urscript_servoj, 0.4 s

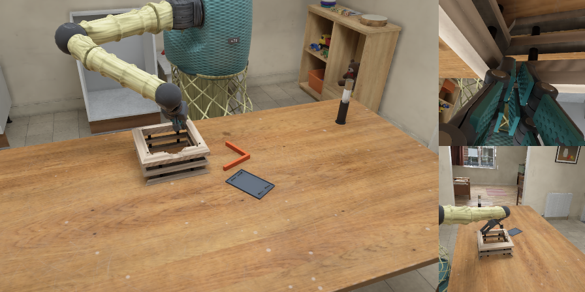R joints 89 75 78 107 -57 -94 68, 533 -411 124, -52 38 -77, -61 -79 2, 6. Torso joints 626. Base. Camera 1705 -862 816, -74 39 -54, 46 89 1
servoj([1.5564, 1.3136, 1.3644, 1.8678, -1.0014, -1.6476, 1.1784])
rq_move(241)
set_torso([0.626])
set_base([0.000, 0.000, 0.0000])

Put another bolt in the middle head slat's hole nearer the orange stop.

servoj([1.5546, 1.3141, 1.3623, 1.8695, -1.0040, -1.6424, 1.1772])
rq_move(255)
